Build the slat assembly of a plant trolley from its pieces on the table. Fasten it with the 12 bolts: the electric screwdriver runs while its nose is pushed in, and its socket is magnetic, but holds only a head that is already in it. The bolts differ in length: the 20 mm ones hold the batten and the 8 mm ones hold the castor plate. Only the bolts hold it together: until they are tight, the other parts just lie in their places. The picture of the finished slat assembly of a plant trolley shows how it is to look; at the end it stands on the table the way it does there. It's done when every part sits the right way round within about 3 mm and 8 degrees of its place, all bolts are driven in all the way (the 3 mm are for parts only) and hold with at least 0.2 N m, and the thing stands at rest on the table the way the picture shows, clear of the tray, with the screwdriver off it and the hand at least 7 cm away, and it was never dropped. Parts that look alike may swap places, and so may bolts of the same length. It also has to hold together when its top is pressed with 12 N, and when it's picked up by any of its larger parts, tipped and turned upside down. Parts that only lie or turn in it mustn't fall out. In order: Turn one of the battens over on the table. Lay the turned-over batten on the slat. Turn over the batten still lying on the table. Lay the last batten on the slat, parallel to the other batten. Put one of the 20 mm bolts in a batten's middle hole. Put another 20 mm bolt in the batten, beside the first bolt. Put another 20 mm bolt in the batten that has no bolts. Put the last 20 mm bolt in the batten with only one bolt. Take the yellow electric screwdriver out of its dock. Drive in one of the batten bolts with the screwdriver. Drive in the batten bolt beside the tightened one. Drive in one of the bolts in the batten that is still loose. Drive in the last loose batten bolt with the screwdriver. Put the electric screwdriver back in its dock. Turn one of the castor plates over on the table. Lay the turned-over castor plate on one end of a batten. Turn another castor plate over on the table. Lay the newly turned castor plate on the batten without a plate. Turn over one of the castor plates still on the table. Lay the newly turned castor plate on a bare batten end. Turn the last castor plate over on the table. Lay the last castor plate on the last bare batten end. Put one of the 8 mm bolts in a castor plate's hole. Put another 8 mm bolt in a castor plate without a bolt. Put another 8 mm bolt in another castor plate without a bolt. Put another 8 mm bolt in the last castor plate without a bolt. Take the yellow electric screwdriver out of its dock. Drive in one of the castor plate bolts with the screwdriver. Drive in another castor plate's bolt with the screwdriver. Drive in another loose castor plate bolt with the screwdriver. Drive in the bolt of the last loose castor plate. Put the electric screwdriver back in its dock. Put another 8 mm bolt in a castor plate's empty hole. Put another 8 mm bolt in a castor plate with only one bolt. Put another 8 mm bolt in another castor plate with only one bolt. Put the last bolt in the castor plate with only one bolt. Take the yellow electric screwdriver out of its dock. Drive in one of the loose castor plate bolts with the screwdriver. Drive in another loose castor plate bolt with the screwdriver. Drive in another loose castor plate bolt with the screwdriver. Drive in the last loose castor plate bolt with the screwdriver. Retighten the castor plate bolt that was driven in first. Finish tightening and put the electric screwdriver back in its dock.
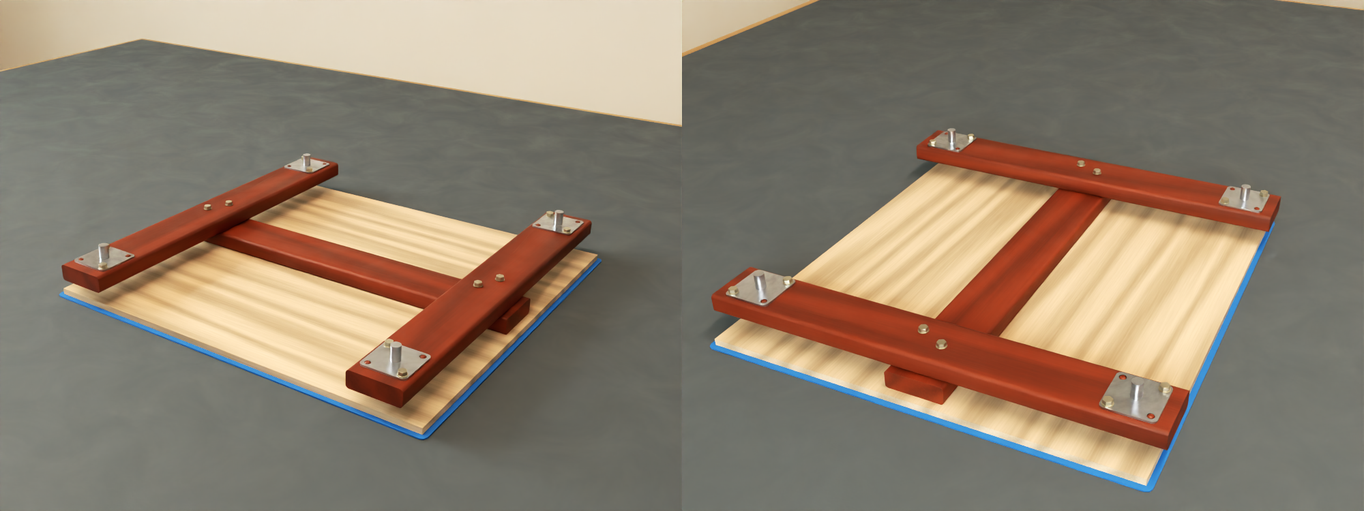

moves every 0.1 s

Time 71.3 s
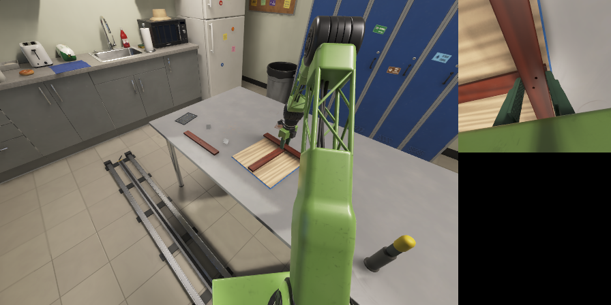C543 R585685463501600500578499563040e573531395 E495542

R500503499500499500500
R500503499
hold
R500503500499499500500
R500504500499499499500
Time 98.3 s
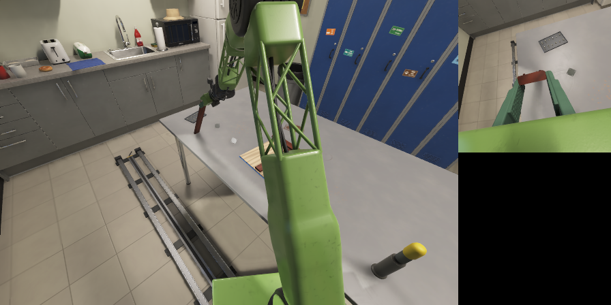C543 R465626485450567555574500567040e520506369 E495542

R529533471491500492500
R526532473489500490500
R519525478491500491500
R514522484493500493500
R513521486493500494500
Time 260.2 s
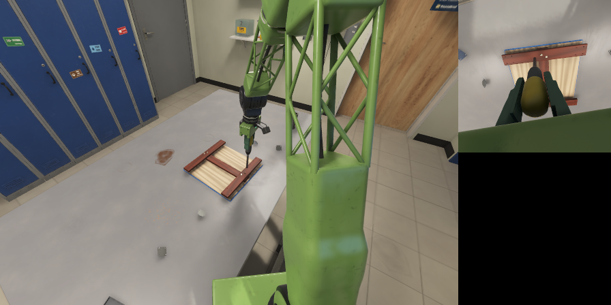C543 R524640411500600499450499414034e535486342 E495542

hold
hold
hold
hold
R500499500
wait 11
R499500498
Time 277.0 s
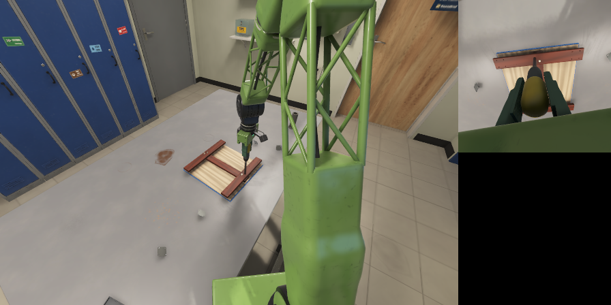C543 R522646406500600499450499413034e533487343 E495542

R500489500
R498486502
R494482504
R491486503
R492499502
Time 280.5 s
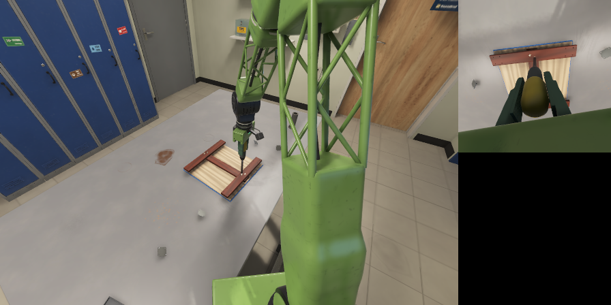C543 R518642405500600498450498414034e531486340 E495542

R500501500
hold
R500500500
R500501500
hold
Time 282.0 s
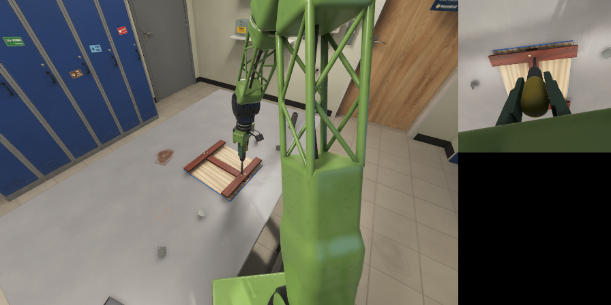C543 R518644405500600498450498414034e531486341 E495542

R500501500
hold
hold
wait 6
R500501500
R500502500
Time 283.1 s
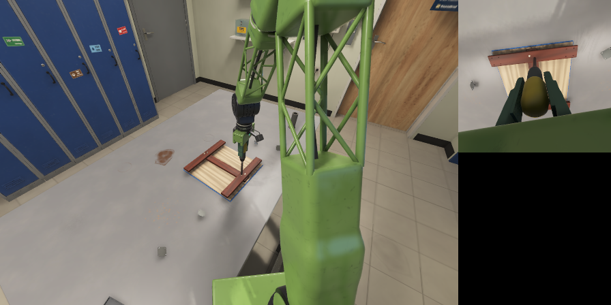C543 R518644405500600498450498414034e531486342 E495542

hold
R500502501
R500503501
hold
hold
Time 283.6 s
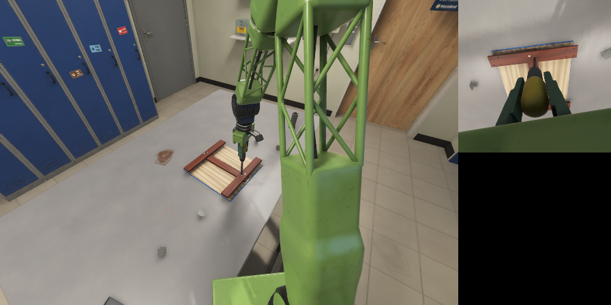C543 R518645405500600497450498414034e531487342 E495542

R500502500
hold
hold
hold
hold
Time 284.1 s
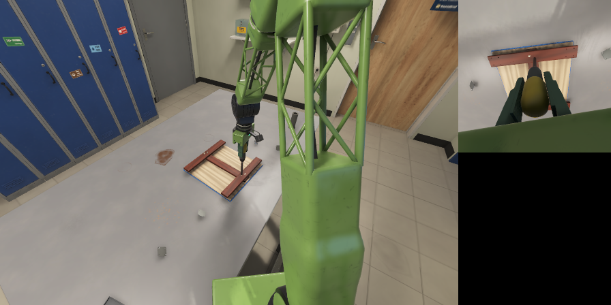C543 R518645405500600498450498414034e530487342 E495542

hold
hold
R500503501
hold
hold
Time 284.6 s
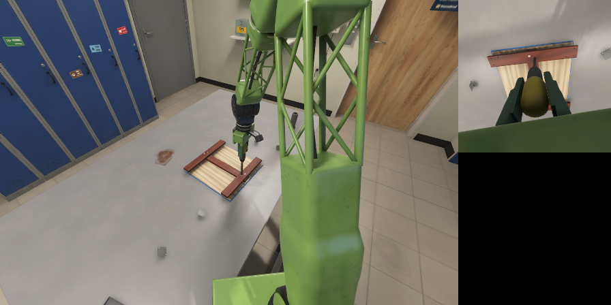C543 R518645405500600497450498414034e530487343 E495542

hold
R500503501
hold
R500503500
hold
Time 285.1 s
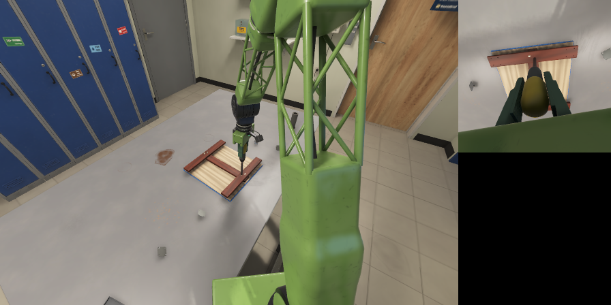C543 R518645405500600498450498414034e530487343 E495542

hold
R500503501
hold
hold
hold
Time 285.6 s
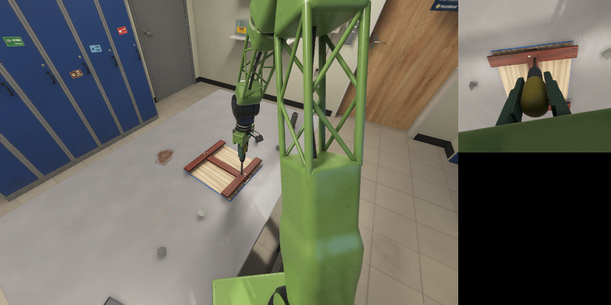C543 R518646405500600497450498414034e530487343 E495542

R500503501
hold
hold
R500503500
hold
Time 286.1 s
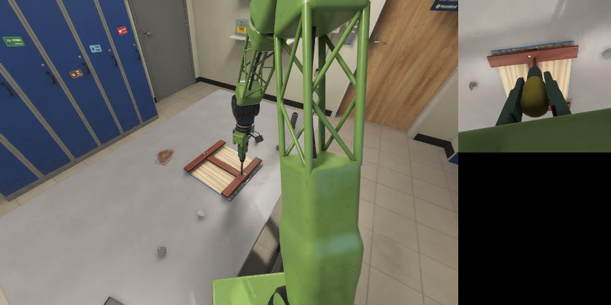C543 R518646405500600498450498414034e530487343 E495542

hold
hold
hold
R499503501
hold
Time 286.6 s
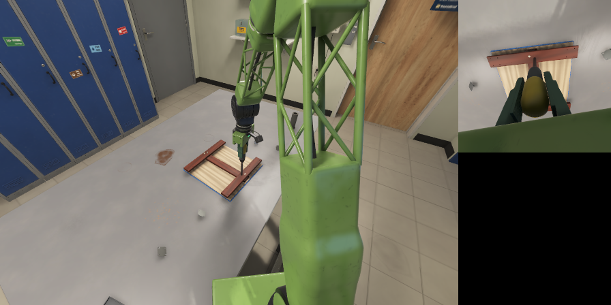C543 R517646405500600497450498414034e530487343 E495542

hold
hold
hold
R500503501
hold
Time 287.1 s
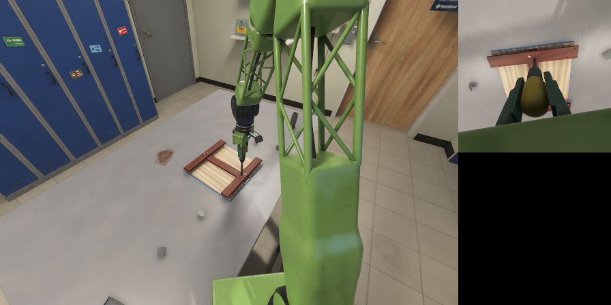C543 R517646405500600497450498414034e530487344 E495542

hold
hold
hold
hold
R500503500
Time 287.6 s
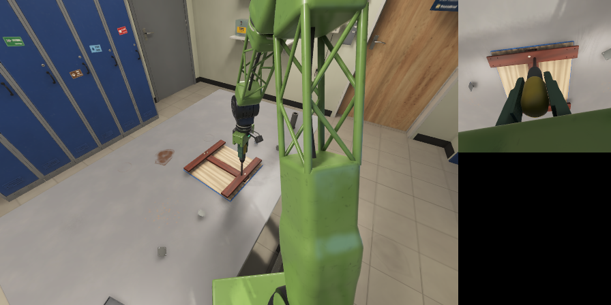C543 R518646405500600497450498414034e530487344 E495542

hold
hold
hold
R500503501
hold
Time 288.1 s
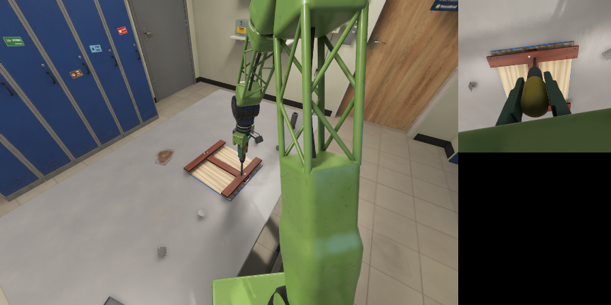C543 R518647405500600497450498414034e530487344 E495542

hold
hold
hold
hold
hold
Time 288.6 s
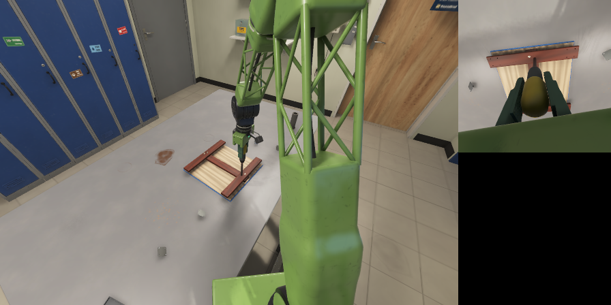C543 R518647405500600497451498413034e530488344 E495542

hold
hold
hold
hold
R499503501
hold
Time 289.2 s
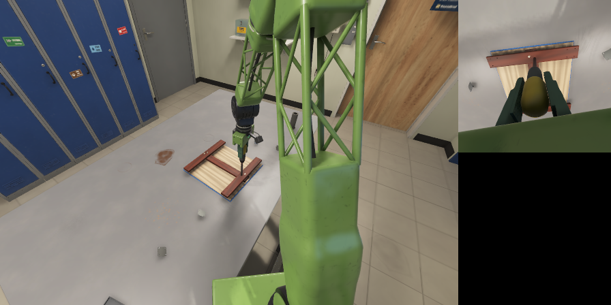C543 R517647405500600497450498414034e530488344 E495542

hold
hold
R500503500
hold
hold
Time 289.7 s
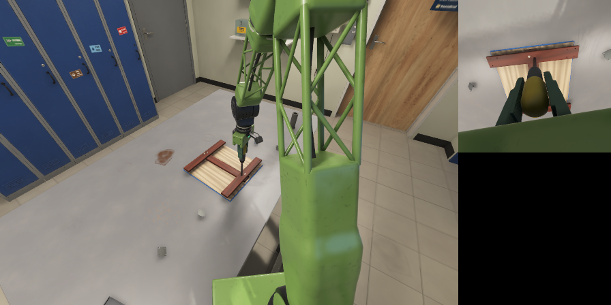C543 R517647405500600498450498414034e530488344 E495542

hold
hold
hold
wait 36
R500502501
R500500501
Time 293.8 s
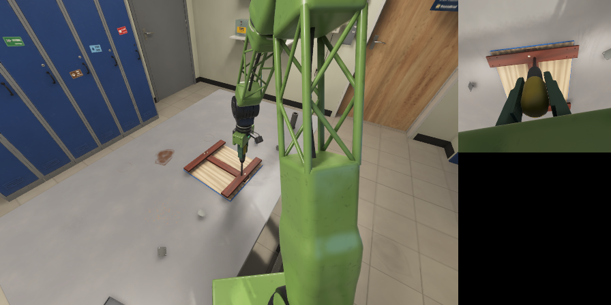C543 R517647405500600497450498414034e530488344 E495542

R500498501
R500496500
R500494500
R499487500
R497483502500498500500
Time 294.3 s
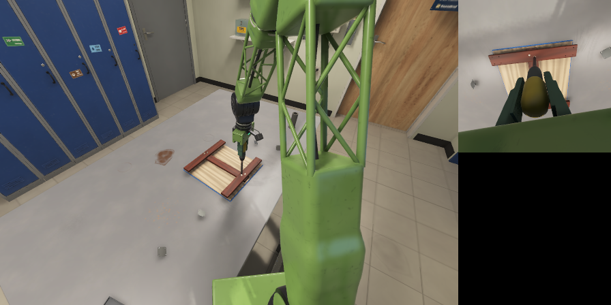C543 R517642405500600498450498413034e531486341 E495542

R487484511500495500500
R476485519500493500500
R469487524500491500500
R467490527500489501500
R466494529500489501500
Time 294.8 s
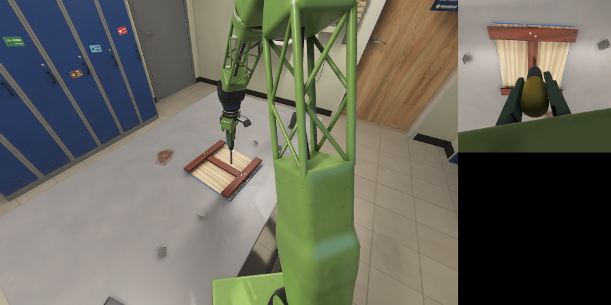C543 R502636417500600498465498406034e525487342 E495542

R465496529500489500500
R465497530500489500500
R464499530500488501500
R464502529501488501500
R464505529501489500500
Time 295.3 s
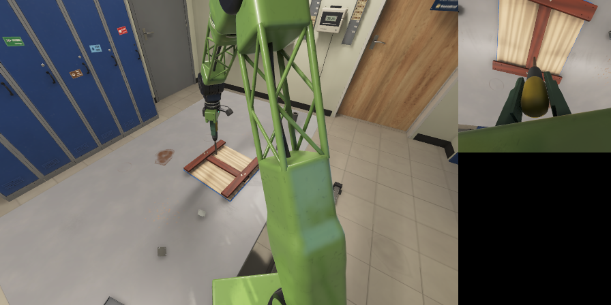C543 R482635433501600498487498401034e514495352 E495542

R467508526500490500500
R471510522500491501500
R479508516501494501500
R487506510501496500500
R493502505
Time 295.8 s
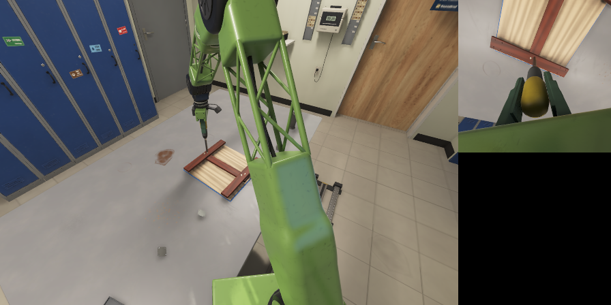C543 R470640443501600498500498400034e505504361 E495542

hold
hold
hold
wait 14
R500500502
R500500506
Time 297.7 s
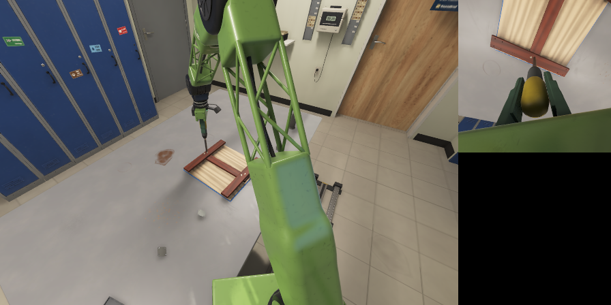C543 R469640443501600498500498400034e505504361 E495542

R500502509
R500503508
R500504506
R500504502
R500504500
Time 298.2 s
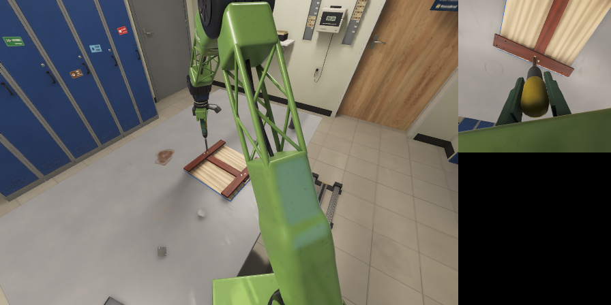C543 R469642447501600498500498400034e504507364 E495542

hold
hold
R500499500
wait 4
R500500500
hold
R500501499
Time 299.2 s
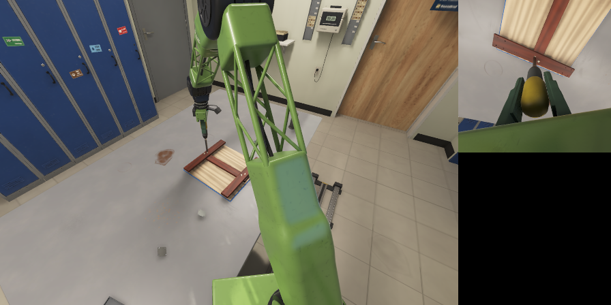C543 R469643447501600498500498400034e504507365 E495542

R500501499
R500501500
R500501500
R500501500
R500501500
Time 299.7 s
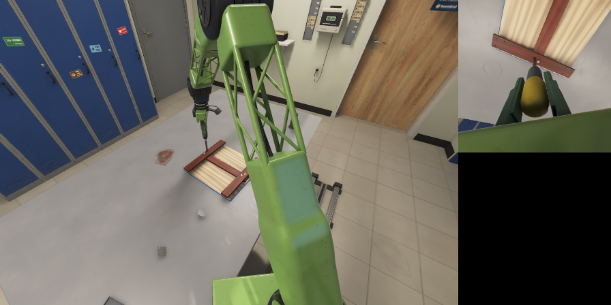C543 R469644447501600498500498400034e504507365 E495542

hold
R500502500
hold
R500501501
hold
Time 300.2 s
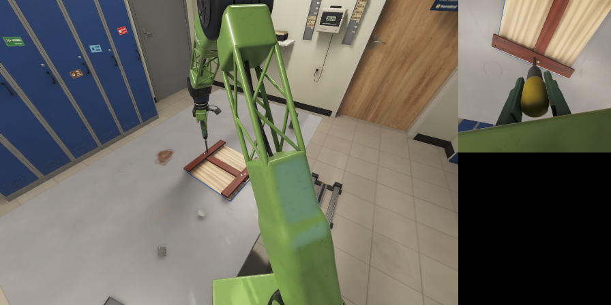C543 R469644447501600498500498400034e504507365 E495542

R500501500
hold
hold
hold
hold
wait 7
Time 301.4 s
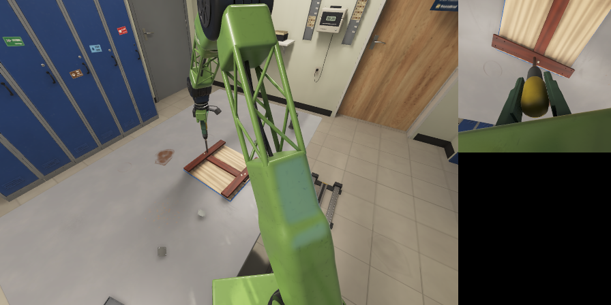C543 R470644447501600498500498400034e504507365 E495542

R499502500
hold
R500503501
hold
R500503501
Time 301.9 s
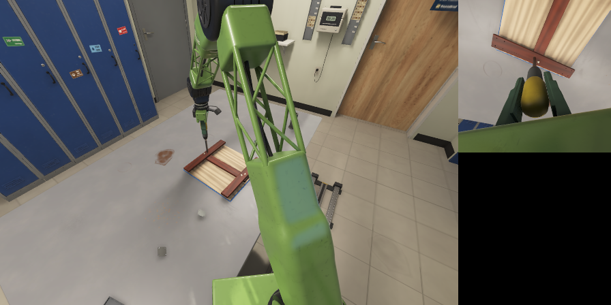C543 R469644447501600498500498400034e504507365 E495542

R500503500
hold
hold
hold
R499503499499500501500
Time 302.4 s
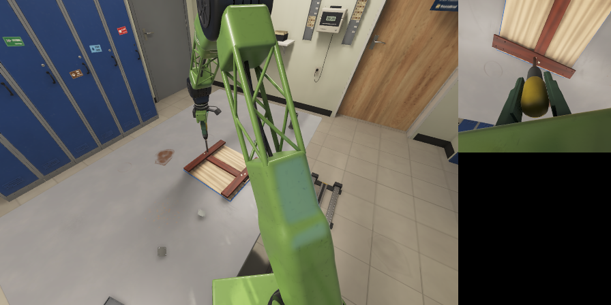C543 R470644447501600499500499400034e504507365 E495542

hold
hold
hold
hold
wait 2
R500502501
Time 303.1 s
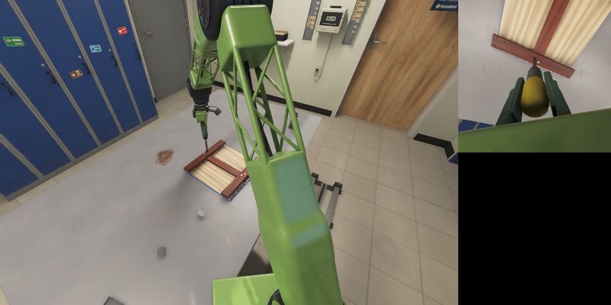C543 R470645447501600498500498400034e504508365 E495542

R500503501
R500504501
hold
R499503500
R499504500
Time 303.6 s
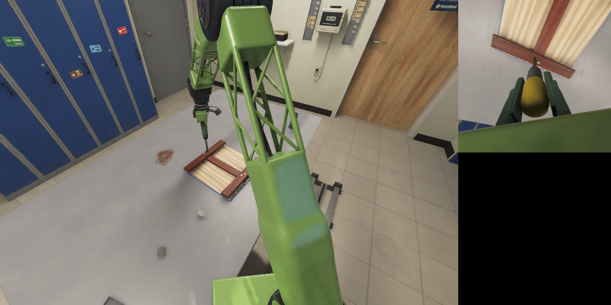C543 R470645447501600498500498400034e504508366 E495542

hold
hold
R500504500
hold
hold
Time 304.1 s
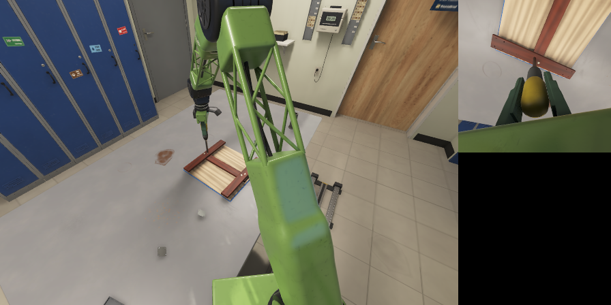C543 R470645447501600498500498400034e504508366 E495542

hold
hold
R499504500
hold
hold
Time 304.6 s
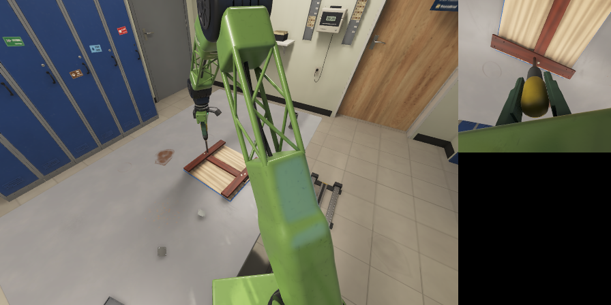C543 R470646447501600498500498400034e503508366 E495542

hold
hold
R499504501
hold
hold
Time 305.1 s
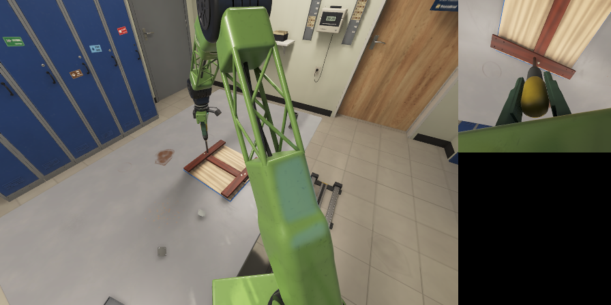C543 R470646447501600497500497400034e503508366 E495542

hold
R500504500
hold
hold
hold
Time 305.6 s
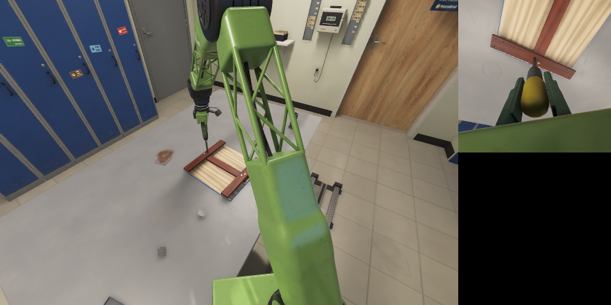C543 R470646447501600498500498400034e503508366 E495542

R499504500
hold
hold
hold
hold
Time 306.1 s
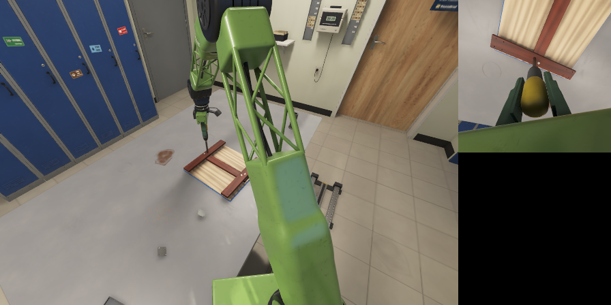C543 R470646447501600498500498400034e503508366 E495542

R499504501
hold
hold
hold
hold
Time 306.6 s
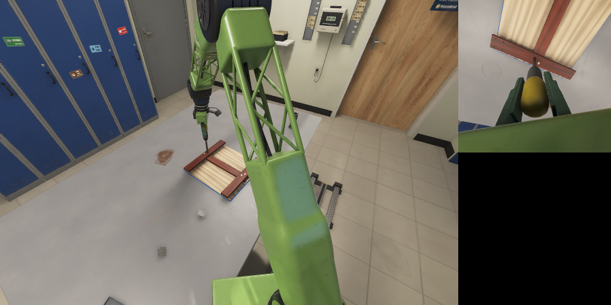C543 R470646447501600497500497400034e503509367 E495542

R499504500
hold
hold
hold
hold
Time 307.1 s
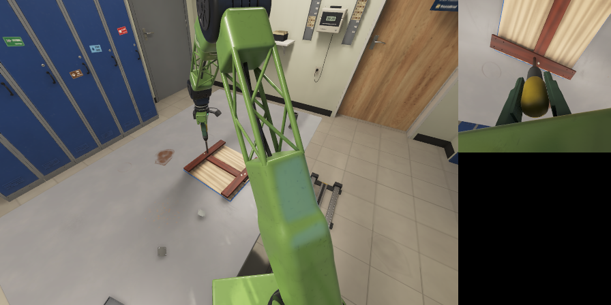C543 R470647447501600498500498400034e503509367 E495542

hold
hold
hold
hold
hold
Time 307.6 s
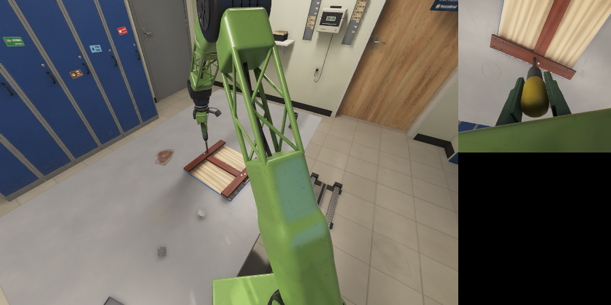C543 R470647447501600498500498400034e503509367 E495542

R499504500
hold
hold
hold
R500504501
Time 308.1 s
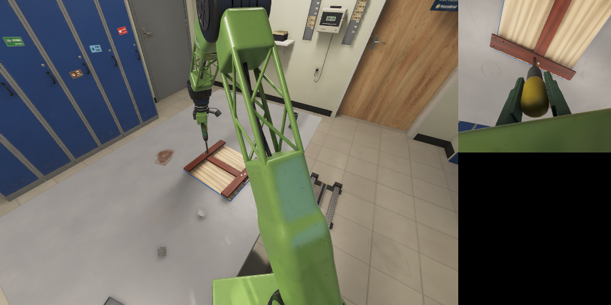C543 R470647447501600498501498400034e503509367 E495542

hold
hold
R499503500
hold
hold
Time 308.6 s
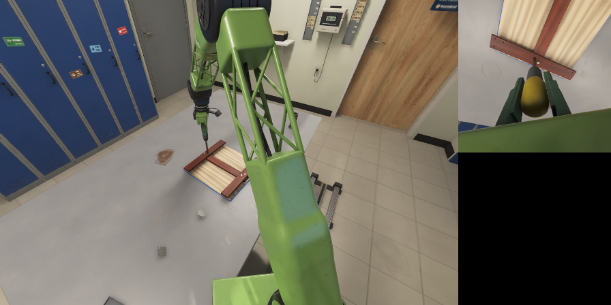C543 R470647447501600498500498400034e503509367 E495542

hold
hold
R499502501
R499500501
R500498501
